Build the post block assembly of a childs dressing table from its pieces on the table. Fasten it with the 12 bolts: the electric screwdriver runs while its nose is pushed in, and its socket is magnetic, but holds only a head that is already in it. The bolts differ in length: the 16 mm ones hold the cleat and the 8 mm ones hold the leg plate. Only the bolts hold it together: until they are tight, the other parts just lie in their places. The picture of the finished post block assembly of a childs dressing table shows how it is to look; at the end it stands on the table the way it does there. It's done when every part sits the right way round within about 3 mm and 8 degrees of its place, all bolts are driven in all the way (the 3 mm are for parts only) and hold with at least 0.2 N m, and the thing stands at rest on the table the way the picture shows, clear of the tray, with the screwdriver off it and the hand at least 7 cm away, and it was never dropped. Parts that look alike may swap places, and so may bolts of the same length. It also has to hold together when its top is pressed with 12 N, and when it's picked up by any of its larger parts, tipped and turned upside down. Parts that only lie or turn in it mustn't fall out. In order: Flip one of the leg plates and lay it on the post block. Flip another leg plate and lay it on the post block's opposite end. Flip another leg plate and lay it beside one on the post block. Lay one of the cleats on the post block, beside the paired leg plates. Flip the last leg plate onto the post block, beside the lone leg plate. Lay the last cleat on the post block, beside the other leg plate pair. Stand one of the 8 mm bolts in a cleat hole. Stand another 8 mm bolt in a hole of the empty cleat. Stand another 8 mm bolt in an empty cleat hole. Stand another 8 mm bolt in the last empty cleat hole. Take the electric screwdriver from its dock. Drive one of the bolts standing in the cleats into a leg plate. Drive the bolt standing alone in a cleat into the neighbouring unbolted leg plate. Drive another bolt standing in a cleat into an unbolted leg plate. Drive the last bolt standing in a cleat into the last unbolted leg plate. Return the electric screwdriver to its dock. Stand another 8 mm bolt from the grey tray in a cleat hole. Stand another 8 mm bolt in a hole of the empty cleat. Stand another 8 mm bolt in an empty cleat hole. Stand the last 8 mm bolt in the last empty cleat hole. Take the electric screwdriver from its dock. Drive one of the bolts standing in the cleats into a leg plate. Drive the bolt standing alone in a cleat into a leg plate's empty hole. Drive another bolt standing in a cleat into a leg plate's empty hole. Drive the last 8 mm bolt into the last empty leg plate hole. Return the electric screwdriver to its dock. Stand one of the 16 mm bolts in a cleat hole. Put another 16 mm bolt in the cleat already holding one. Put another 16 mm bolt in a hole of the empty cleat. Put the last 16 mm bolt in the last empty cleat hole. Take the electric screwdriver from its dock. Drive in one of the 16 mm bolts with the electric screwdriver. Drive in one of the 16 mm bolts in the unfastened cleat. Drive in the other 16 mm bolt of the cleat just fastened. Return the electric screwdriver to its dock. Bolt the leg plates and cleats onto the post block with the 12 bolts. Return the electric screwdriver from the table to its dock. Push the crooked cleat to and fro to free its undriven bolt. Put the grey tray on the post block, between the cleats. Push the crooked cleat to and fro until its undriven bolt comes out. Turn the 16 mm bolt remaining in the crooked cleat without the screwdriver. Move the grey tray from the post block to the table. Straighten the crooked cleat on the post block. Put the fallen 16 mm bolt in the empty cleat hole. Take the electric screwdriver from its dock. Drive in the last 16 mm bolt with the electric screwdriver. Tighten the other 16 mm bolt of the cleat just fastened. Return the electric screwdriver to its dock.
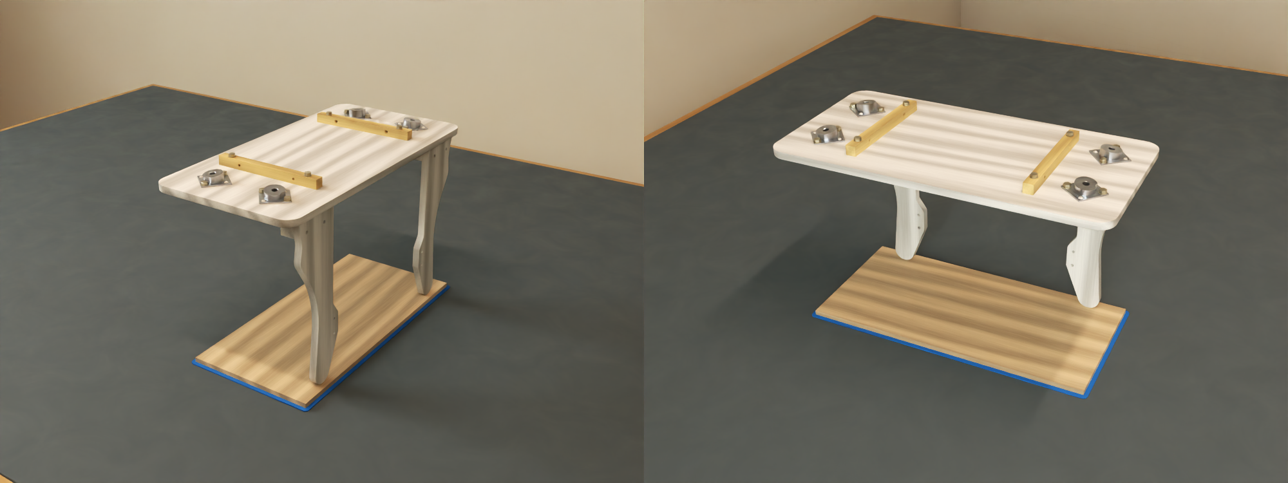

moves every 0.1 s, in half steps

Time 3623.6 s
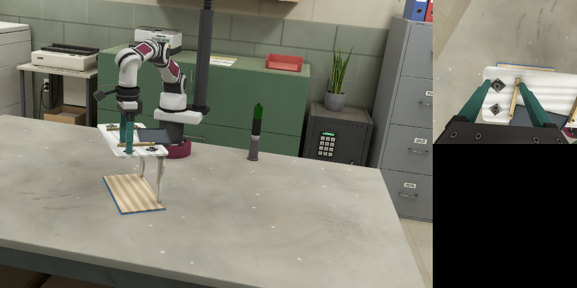C519 R444618575500600501459499591065

hold
hold
hold
hold
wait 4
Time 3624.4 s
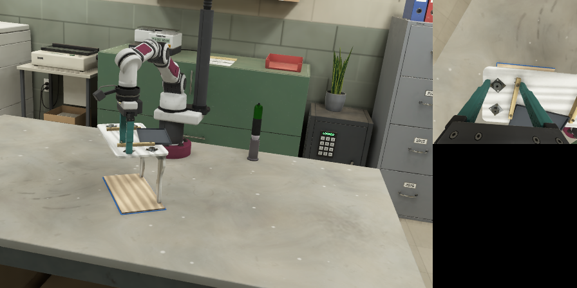C519 R444618575499600501459499591065

hold
hold
hold
hold
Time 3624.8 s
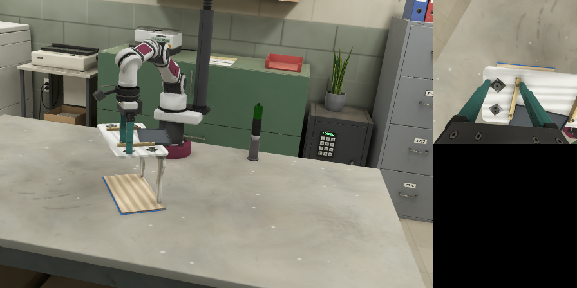C519 R444618575499600501459499591065

hold
hold
hold
hold
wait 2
